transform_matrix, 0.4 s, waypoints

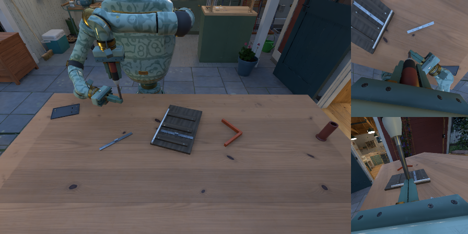R 446 -75 154, 27 96 -10, 96 -27 0, 1. L 449 -65 298, 0 0 -100, 11 -99 0, 32. Base. Camera 1119 200 690, -72 0 -69, -1 100 1
right matrix: 0.026 0.963 0.268 0.446 0.094 -0.270 0.958 -0.075 0.995 0.000 -0.097 0.154; gripper: 0.001
left matrix: 0.994 0.113 0.002 0.449 0.113 -0.994 -0.004 -0.065 0.002 0.004 -1.000 0.298; gripper: 0.032
base: 0.000 0.000 0.000

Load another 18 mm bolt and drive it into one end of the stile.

right matrix: 0.026 0.963 0.268 0.446 0.095 -0.270 0.958 -0.075 0.995 0.000 -0.098 0.154; gripper: 0.024
left matrix: 0.994 0.113 0.005 0.449 0.113 -0.994 0.002 -0.064 0.006 -0.002 -1.000 0.299; gripper: 0.022
